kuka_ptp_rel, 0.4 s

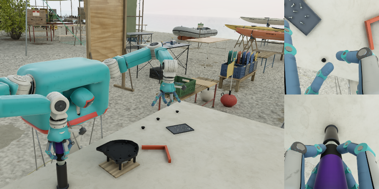R joints 77 79 -69 137 -86 83 -9, 327 -269 146, 0 0 -100, -11 -99 0, 28, tips 0 -22 120, 21 0 119, 0 20 119, -21 0 119. L joints 97 91 -89 118 -75 82 19, 394 368 201, -1 0 -100, 90 -43 -1, 10, tips 0 19 118, 87 0 116, 0 -5 112, -86 0 117. Torso joints 379. Base. Camera 1049 -732 675, -57 76 -32, 79 61 5

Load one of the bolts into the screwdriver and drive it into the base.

R: PTP_REL {A1 -0.14, A2 -0.06, A3 -0.10, A4 -0.01, A5 -0.19, A6 -0.09, A7 0.01}
R: GRIP(13.4)
R: SET_index({index_x 1.0, index_y 0.0, index_z 0.0})
L: PTP_REL {A1 -7.94, A2 2.82, A3 -4.74, A4 -4.50, A5 -5.12, A6 -8.65, A7 4.75}
L: GRIP(47.5)
L: SET_thumb({thumb_x 0.0, thumb_y 5.8, thumb_z -2.8})
L: SET_index({index_x 4.2, index_y 0.0, index_z -3.5})
L: SET_middle({middle_x 0.0, middle_y -15.1, middle_z 2.4})
L: SET_ring({ring_x -5.9, ring_y 0.0, ring_z -4.4})
SET_torso({t1 1.0})
